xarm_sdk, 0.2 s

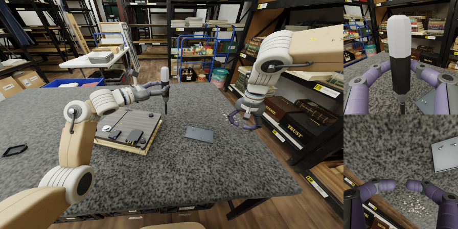R 446 -329 897, 3 -10 -99, 66 75 -6, 14, tips 0 -16 130, 0 15 131. L 580 -9 1040, 57 -82 -4, -82 -57 1, 25, tips 0 21 145, 0 -21 146. Base. Head -4 39. Camera 123 -7 1254, 77 -6 -63, -8 -100 0
right.set_servo_cartesian([446.3, -329.3, 897.1, -176.7, 4.9, 139.0])
right.set_gripper_position(95)
right.move_thumb(0.0, -15.7, 129.7)
right.move_index(0.0, 15.0, 130.6)
left.set_servo_cartesian([580.3, -9.4, 1039.7, 161.3, -87.5, -36.5])
left.set_gripper_position(170)
left.move_thumb(0.0, 21.1, 144.9)
left.move_index(0.0, -20.6, 146.2)
base.move(0.0, 0.0, 0.0)
head.move(-4.4, 39.1)

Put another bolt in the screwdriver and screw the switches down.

right.set_servo_cartesian([427.3, -359.6, 881.8, -171.3, 10.8, 159.8])
right.set_gripper_position(81)
right.move_thumb(0.0, -19.7, 129.7)
right.move_index(0.0, 11.0, 129.6)
left.set_servo_cartesian([580.3, -9.5, 1040.4, 161.1, -87.5, -36.2])
left.set_gripper_position(68)
left.move_thumb(0.0, -7.6, 131.5)
left.move_index(0.0, 24.0, 117.5)
base.move(0.0, -0.1, 0.0)
head.move(-4.5, 39.1)
